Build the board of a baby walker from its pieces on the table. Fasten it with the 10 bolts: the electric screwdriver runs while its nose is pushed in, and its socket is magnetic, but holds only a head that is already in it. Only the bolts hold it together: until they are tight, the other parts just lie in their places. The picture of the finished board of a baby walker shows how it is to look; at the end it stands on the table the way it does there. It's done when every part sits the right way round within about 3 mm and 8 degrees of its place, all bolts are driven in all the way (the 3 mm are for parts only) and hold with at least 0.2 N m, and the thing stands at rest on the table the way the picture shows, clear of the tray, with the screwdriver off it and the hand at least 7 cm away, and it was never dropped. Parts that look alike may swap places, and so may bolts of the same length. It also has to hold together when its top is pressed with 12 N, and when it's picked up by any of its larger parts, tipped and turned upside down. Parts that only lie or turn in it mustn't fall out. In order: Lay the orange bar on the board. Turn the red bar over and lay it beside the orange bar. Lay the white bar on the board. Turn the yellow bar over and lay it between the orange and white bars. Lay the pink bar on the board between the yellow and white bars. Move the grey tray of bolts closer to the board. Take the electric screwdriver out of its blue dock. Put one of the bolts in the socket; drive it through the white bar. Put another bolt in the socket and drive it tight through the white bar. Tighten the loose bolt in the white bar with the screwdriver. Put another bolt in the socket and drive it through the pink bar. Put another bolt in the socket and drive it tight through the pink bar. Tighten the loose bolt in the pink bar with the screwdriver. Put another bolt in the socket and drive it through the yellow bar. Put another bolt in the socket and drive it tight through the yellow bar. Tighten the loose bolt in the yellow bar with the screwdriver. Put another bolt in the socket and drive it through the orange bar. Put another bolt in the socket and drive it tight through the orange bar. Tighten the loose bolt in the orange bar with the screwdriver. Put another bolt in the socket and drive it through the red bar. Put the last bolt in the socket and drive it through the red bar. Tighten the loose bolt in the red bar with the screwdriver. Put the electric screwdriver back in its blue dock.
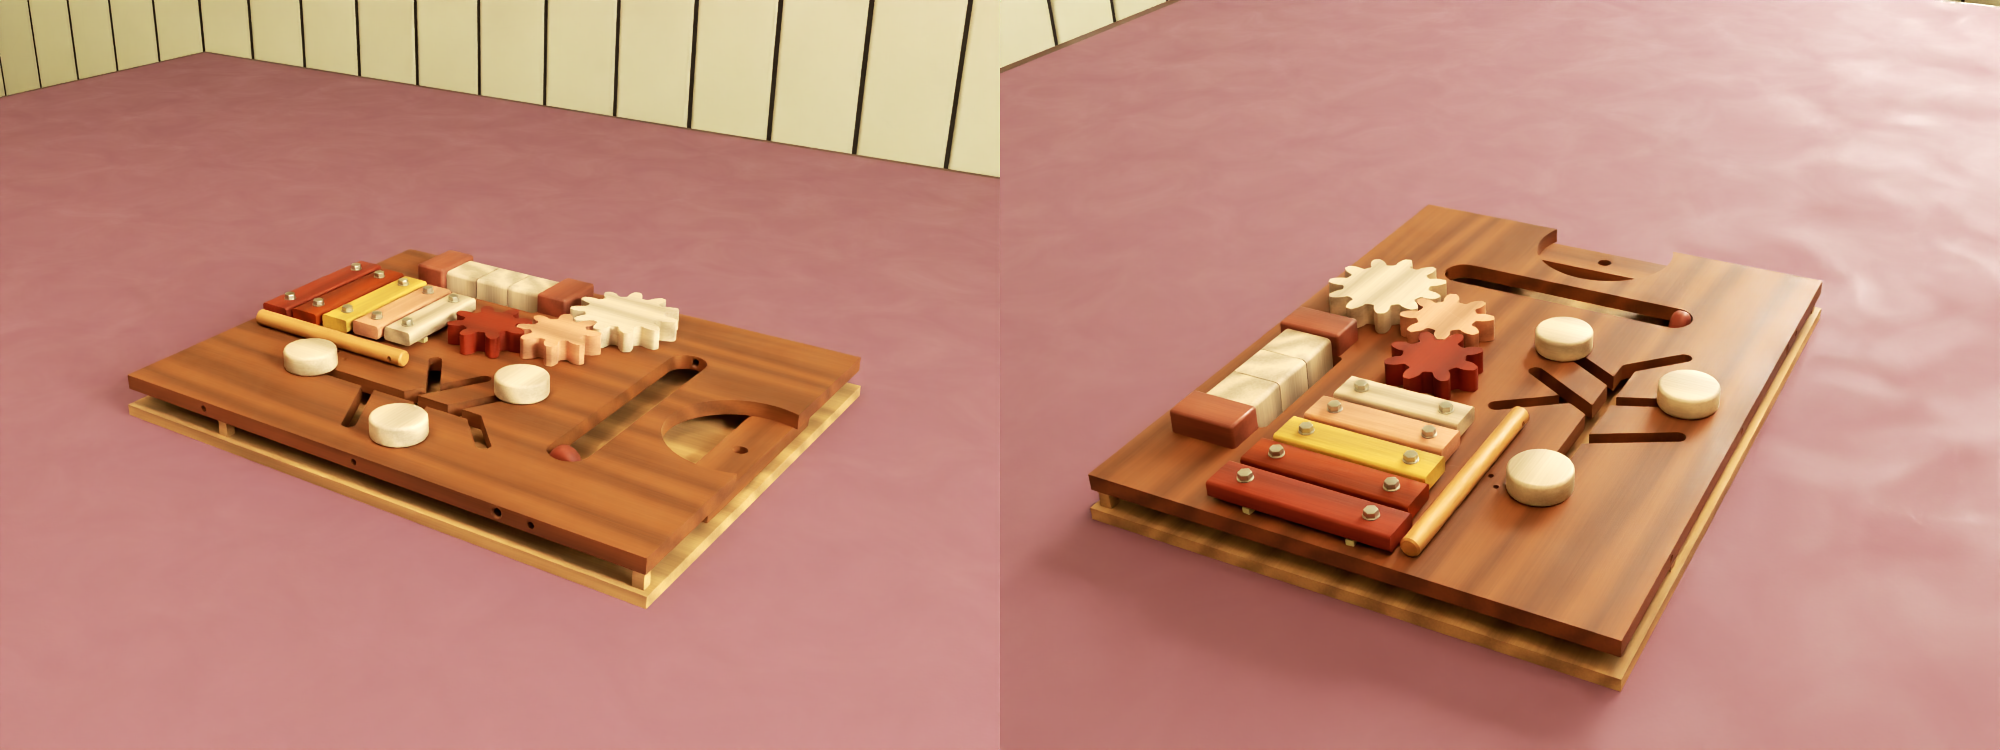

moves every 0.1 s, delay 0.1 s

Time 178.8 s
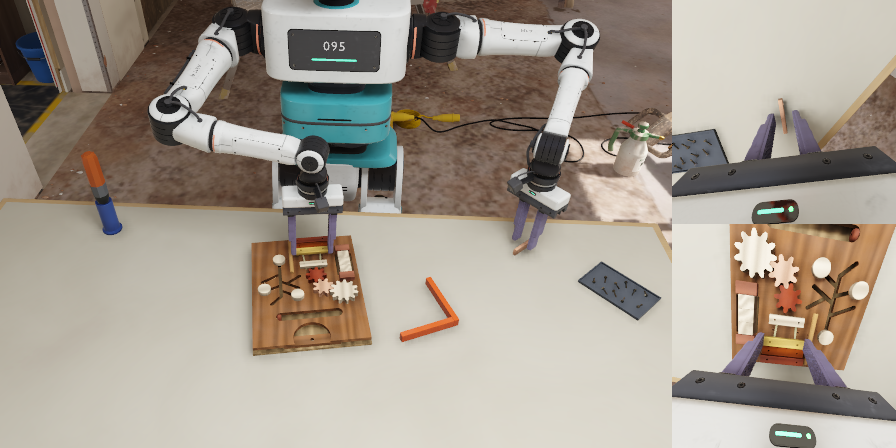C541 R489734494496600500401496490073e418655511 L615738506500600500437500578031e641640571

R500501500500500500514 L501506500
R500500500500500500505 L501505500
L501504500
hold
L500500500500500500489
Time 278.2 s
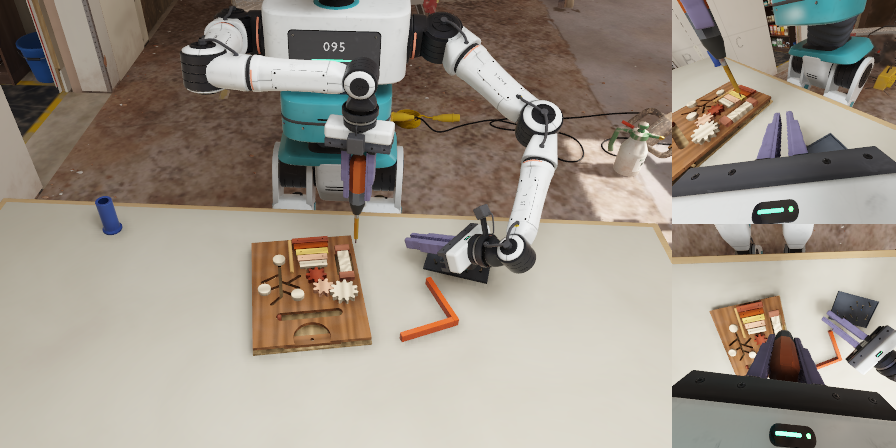C541 R509690490501600500597499477033e433625507 L548725496442552562574501568011e612658518

R466510490 L537509502476526484500
R476509492 L537508500474526486500
R486507495 L536507498472526489500
R493504498 L535506497472526492500e524480523
R497501500 L532508496472525495500
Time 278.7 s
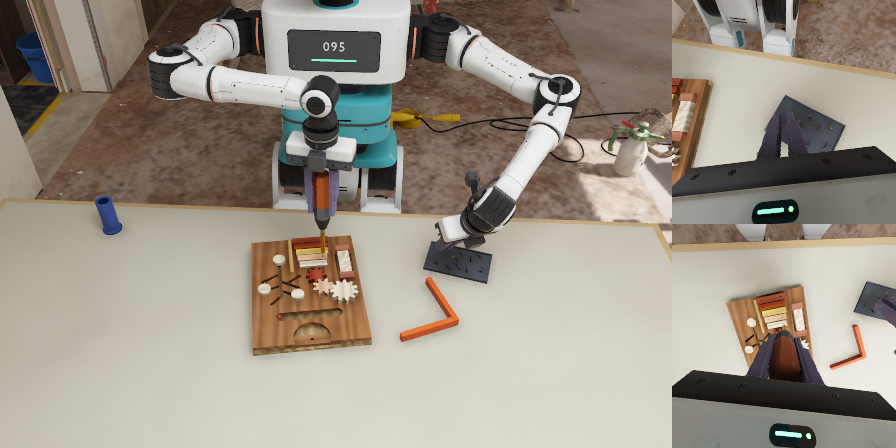C541 R495696486500600500597500477033e423628508 L568730496488590542597502523011e622646525

R499500500 L528511496472524497500
L522513496477521499500
L515513496482516500500
L509511497489510500500
L504507498495505500500
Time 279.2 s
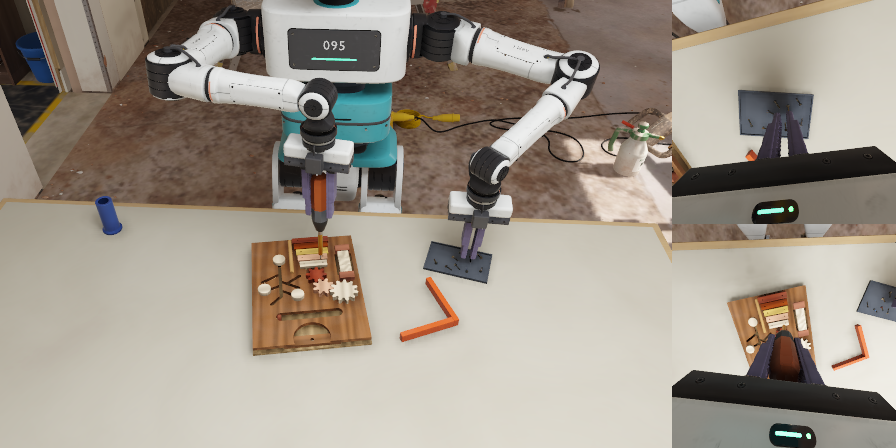C541 R494696486500600500597500477033e423628508 L580737494500600502599500485011e632644541

L502504499
hold
hold
hold
hold
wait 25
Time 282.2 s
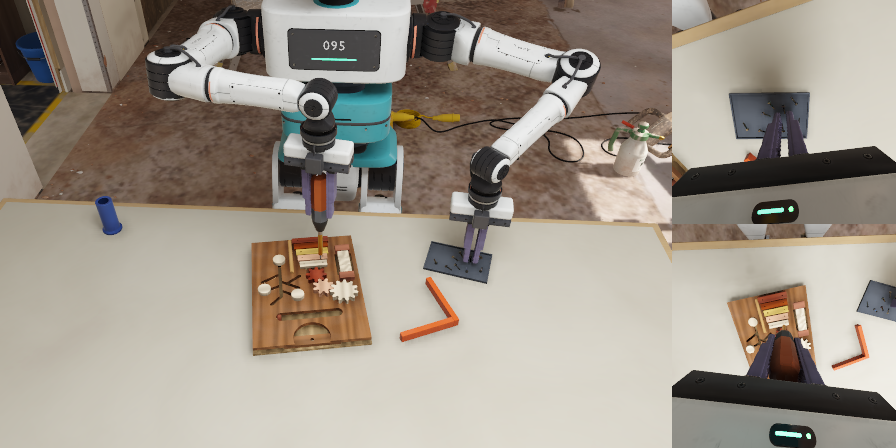C541 R494696486500600500597500477033e423628508 L581738494500600500598500482011e632644541

hold
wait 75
R500500500
R500501500
R500503501
R500503502
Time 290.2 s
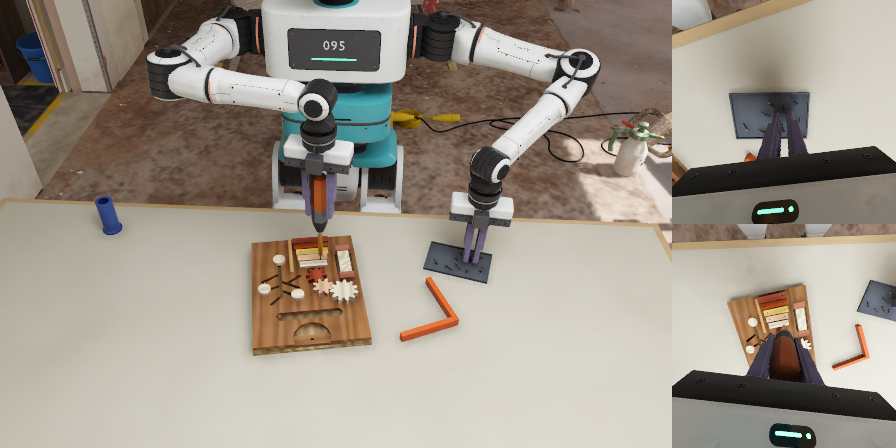C541 R494697486500600500597500477033e423629508 L581738494500600500598500482011e632644541

R500503501
R500502500
R500502500
R500501500
R500500500
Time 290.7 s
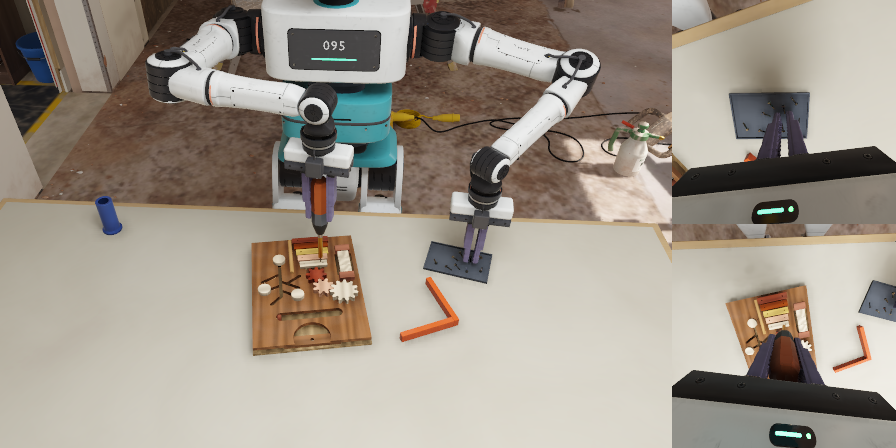C541 R494699486500600500597500477033e423630508 L581738494500600500598500482011e632644541

R500500500
R500500500
R500500500
R500500500
hold
R500501501
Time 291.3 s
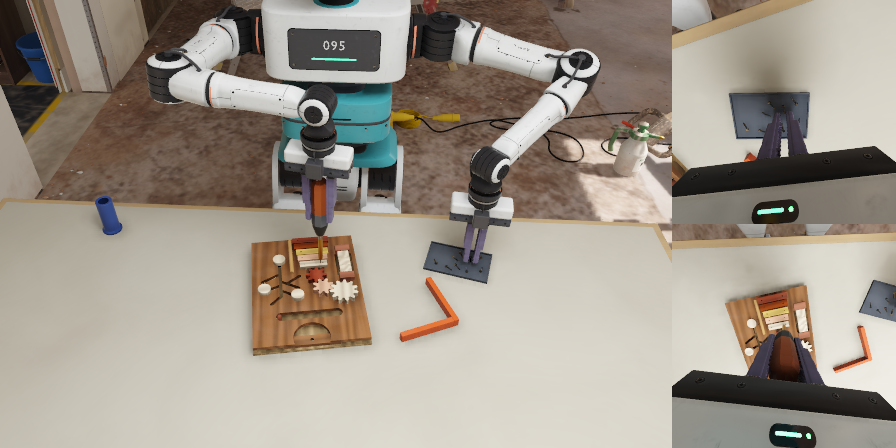C541 R494700486500600500597500477033e423630508 L581738494500600500598500482011e632644541

R500502501
R500499500
hold
hold
hold
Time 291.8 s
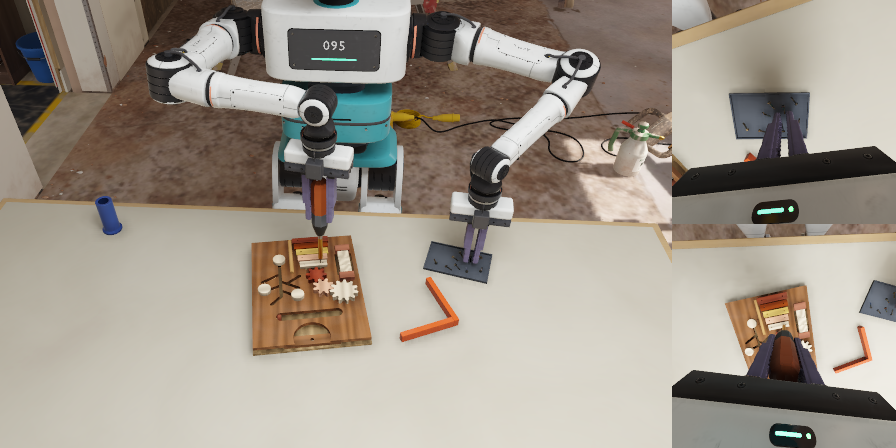C541 R494700486500600500597500477033e423630508 L581738494500600500598500482011e632644541

hold
hold
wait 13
R500498501
R501497501
R502497500
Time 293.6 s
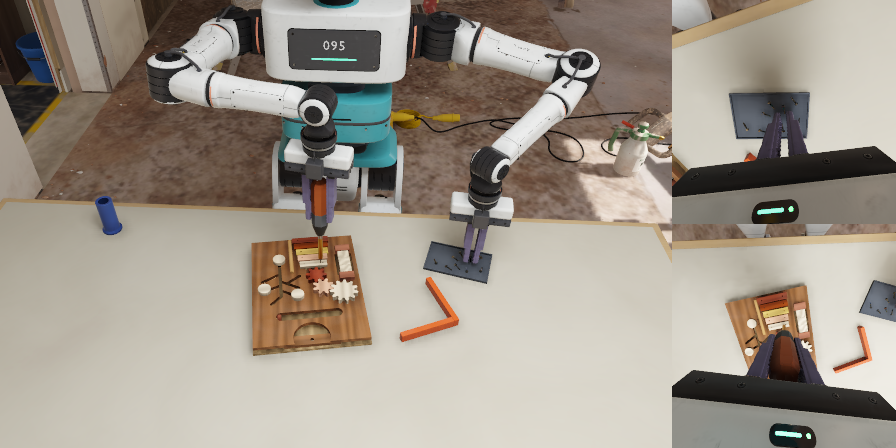C541 R494700487500600500597500477033e423630508 L581738494500600500598500482011e632644541

R502497500
R502497501
R503497501
hold
hold
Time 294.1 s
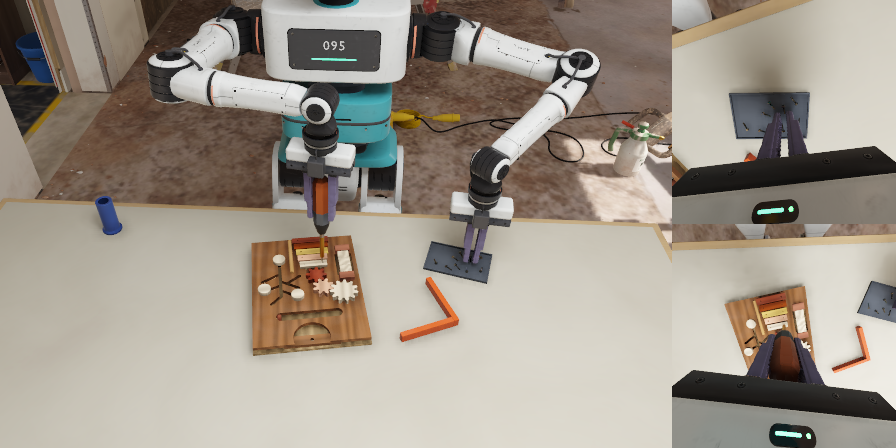C541 R496699487500600500597500477033e424630508 L581738494500600500598500482011e632644541

hold
hold
hold
hold
hold
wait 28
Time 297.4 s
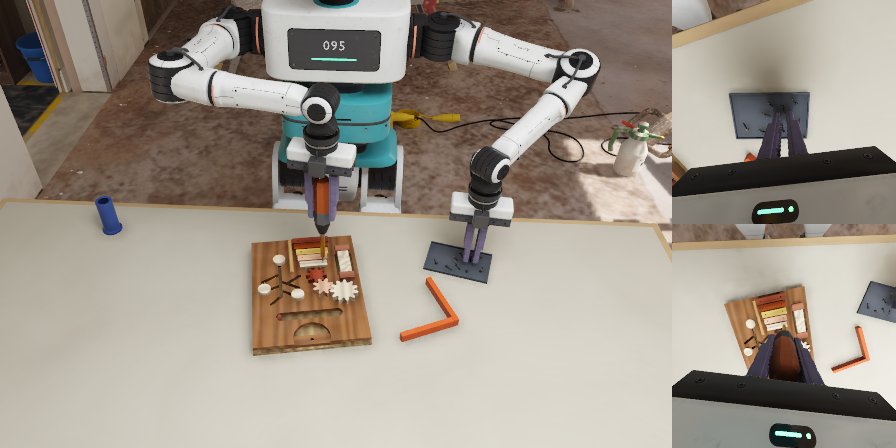C541 R496699487500600500597500477033e424630508 L581738494500600500598500482011e632644541

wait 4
R500499500 L500501501500499500500
R500500499 L501503502500497500500
R499501499 L502505503500495500500
R499501501 L503506503500495500500
L503506503500496500500
R500500501 L502505502
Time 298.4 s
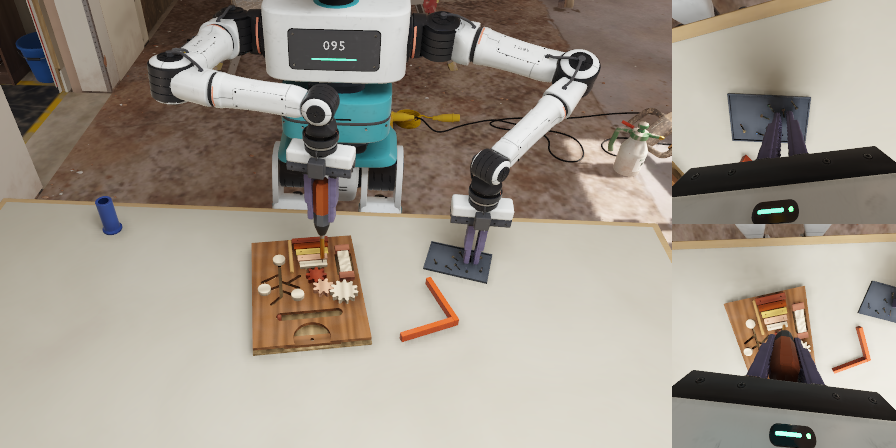C541 R495700487500600500597500477033e424630508 L582741495500600500599500490011e633645542

R501500500 L501504501
R500500499 L500503500
L500503499
R500499501
hold
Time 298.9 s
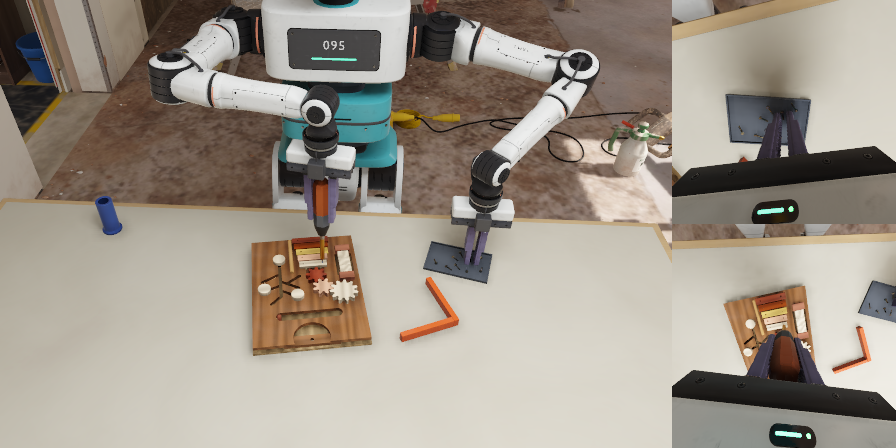C541 R495700487500600500597500477033e424630508 L582741495500600500600500490010e633645542

R501500501
hold
R500500499
hold
hold
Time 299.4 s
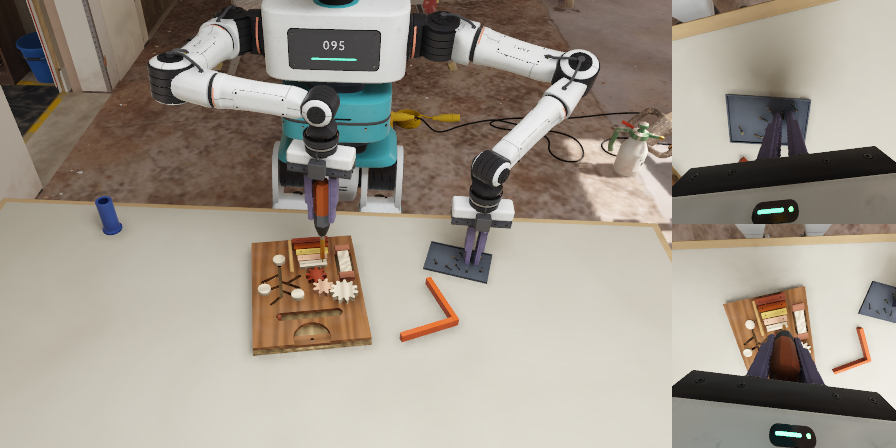C541 R495701487500600500597500477033e424631508 L582741495500600500599500490010e633645542

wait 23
R500500500 L500503498
R500502499 L500503497
R499503499 L500503497500500500497
R499502498 L500503497
R499501498
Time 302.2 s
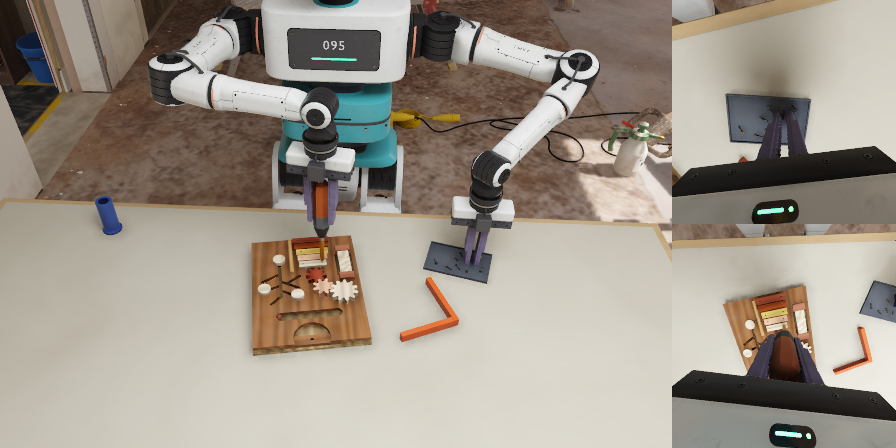C541 R495702487500600500597500477033e423631508 L582741495500600500600500490006e633645542

R499500500
R500500502 L500503499500500500497
R501500503
R502500502
R503500500
